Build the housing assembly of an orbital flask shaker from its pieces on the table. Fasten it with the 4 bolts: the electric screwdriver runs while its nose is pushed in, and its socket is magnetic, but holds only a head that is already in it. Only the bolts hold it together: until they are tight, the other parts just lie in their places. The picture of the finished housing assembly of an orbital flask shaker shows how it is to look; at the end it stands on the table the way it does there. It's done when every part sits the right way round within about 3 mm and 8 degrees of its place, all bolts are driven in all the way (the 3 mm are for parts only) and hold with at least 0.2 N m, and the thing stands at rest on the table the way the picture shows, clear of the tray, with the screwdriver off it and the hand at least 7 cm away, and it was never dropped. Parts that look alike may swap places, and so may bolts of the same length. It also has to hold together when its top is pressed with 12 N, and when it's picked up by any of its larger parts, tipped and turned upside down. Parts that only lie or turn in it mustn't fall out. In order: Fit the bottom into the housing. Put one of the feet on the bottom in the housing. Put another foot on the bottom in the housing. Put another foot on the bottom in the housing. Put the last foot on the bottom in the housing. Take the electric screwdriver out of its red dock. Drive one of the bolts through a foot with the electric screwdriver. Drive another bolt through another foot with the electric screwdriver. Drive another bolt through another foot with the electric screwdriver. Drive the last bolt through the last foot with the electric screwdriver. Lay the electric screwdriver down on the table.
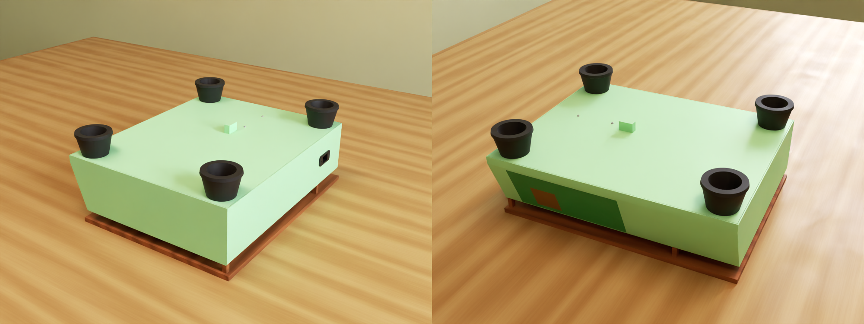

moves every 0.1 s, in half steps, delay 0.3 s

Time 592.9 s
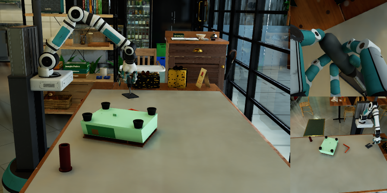C515 R474619792496594534520534408054t500449645i520494646m518521644r478515643l480491645e391505765

Rt499525493
Rt499525493
Rt499525493
Rt499525493
Rt499525493
Rt499525493
Rt499525493
Rt499525493
Rt499525493
Rt499525493
Rt499525493
Rt499525493
Rt499525493
Rt499525493
Rt499525493
Rt499525493
Rt499525493
Rt499525493
Rt499525493
Rt499525493
Rt499525493
Rt499525493
Rt499525493
Rt499525493
Rt499525493
Rt499525493
Rt499525493
Rt499525493l543505464
Rt499525493
Rt499525493
Rt499525493
Rt499525493
Rt499525493
Rt499525493
Rt499525493
Rt499525493
Rt499525493
Rt499525493
Rt499525493
Rt499525493
Rt499525493
Rt499525493
R497496495498502501500t499525493
R491498487498506501500t499525493
R490502480500508500500t499525493
R493506481t499525493
R497510485t499525493
R501508490t499525493
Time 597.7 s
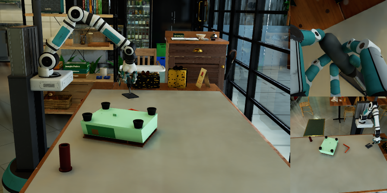C515 R473619791497594533517533407054t500449645i520494646m518521644r478515643l480491645e390504765

R499504491t499525493
R498500489t499525493
R498498489t499525493
Rt499525493
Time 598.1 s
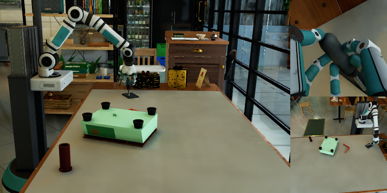C515 R473622788497594534516534407054t500449645i520494646m518521644r478515643l480491645e391505764

R503498498500504500500t499525493
R517500496500516500500t499525493
R528500496500524500500t499525493
R530500495502526499500t499525493i457497465
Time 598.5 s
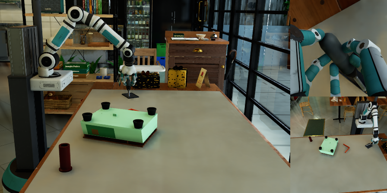C515 R473622787497594533515533407054t500449645i520494646m518521644r478515643l480491645e391505764

R526498495502522499500t499525493
R513496494502512499500t499525493
R500498496501500502500t499525493
R490498495502490511500t499525493
